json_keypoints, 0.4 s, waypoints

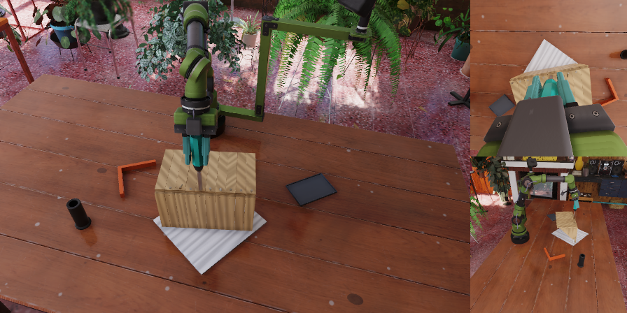R 478 150 306, 33 8 -94, 21 -98 -1, 32. Camera 1028 377 887, -70 -17 -70, -25 97 2
{"arm": {"points": [439.0, 141.1, 419.3, 472.7, 175.9, 306.5, 483.4, 124.9, 306.0]}}

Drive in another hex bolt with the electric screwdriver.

{"arm": {"points": [439.6, 141.0, 414.0, 476.4, 160.1, 301.0, 480.5, 140.5, 300.8]}}
